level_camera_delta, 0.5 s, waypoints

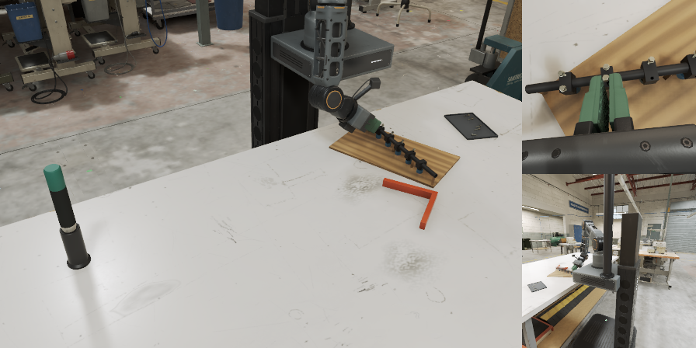R 310 675 1227, 77 58 27, 36 -5 -93, 6. Base. Camera 732, 0 57 82, 100 1 0

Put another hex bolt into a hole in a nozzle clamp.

R500503500499500500494 B500500500
